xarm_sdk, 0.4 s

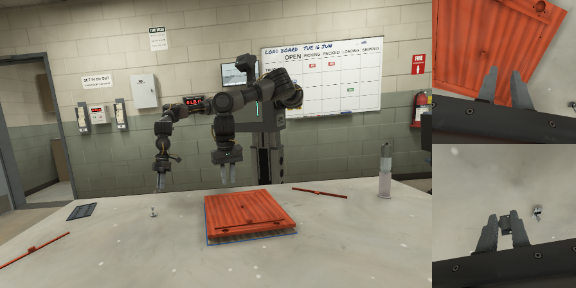R 689 -170 88, 29 8 -95, 16 98 13, 20. L 639 212 162, 1 0 -100, 79 -62 1, 22. Base. Camera 1219 662 428, -75 -64 -16, -64 77 -9
right.set_servo_cartesian([689.5, -170.3, 88.1, 172.0, 15.5, 168.8])
right.set_gripper_position(152)
left.set_servo_cartesian([638.9, 211.5, 162.2, 179.6, -0.5, 52.0])
left.set_gripper_position(168)
base.move(0.0, 0.0, 0.0)

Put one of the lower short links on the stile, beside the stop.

right.set_servo_cartesian([647.1, -135.0, 124.2, 145.4, 35.6, 180.2])
right.set_gripper_position(0)
left.set_servo_cartesian([606.1, 128.5, 209.6, 179.9, -0.3, 57.4])
